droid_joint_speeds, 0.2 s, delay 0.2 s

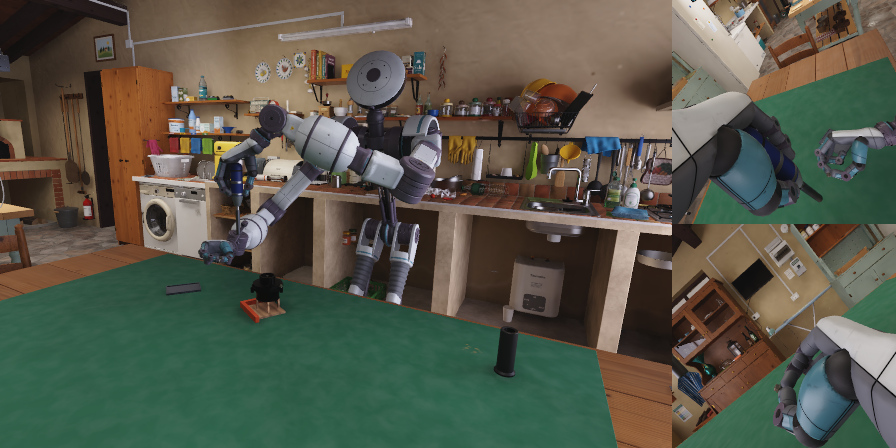R joints 30 44 -24 99 115 3 1, 768 -255 131, 55 81 -20, 83 -51 22, 0, tips 25 49 133, 28 68 135, 8 56 78. L joints 98 14 -61 87 72 -75 1, 757 -179 373, 1 -4 -100, -43 90 -4, 27, tips 22 -34 153, 34 -80 154, 9 -81 154. Torso joints 481. Base. Camera 1669 666 531, -86 -46 -21, -48 88 2

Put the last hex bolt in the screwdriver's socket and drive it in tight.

[-0.14, -0.50, 0.12, 0.17, -0.02, 0.48, -0.01, 1.00, 0.000, 0.000, 0.000, 0.000, 0.000, 0.000, 0.000, 0.000, 0.000, 0.00, 0.00, 0.00, 0.00, 0.00, 0.00, 0.00, 0.90, 0.000, 0.000, 0.000, 0.000, 0.000, 0.000, 0.000, 0.000, 0.000, 0.000, 0.000, 0.000, 0.00]
